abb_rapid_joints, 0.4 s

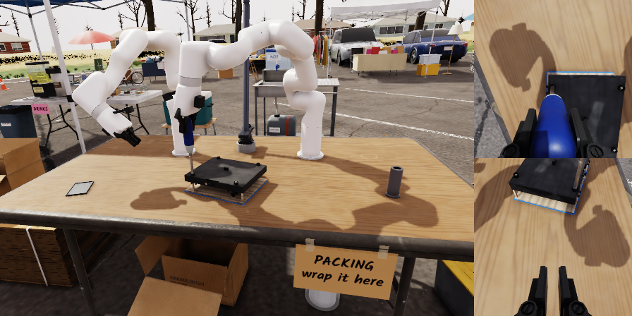R joints -4 1 -28 129 38 81 -139, 421 -391 188, -1 71 -71, 100 1 -1, 12. L joints 35 26 11 79 7 70 116, 482 -130 265, -7 -20 -98, -95 30 1, 36. Camera 1441 247 524, -91 -19 -36, -19 98 -5
T_ROB_R: MoveAbsJ [-4.4,0.6,-27.8,128.8,37.6,81.4,-138.6], vmax, fine, tool0;
T_ROB_R: g_MoveTo 12.0;
T_ROB_L: MoveAbsJ [35.0,25.8,11.5,79.0,6.5,70.2,115.9], vmax, fine, tool0;
T_ROB_L: g_MoveTo 35.7;

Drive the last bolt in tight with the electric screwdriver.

T_ROB_L: MoveAbsJ [34.6,26.5,11.1,72.2,6.2,76.8,115.9], vmax, fine, tool0;
T_ROB_L: g_MoveTo 0.0;
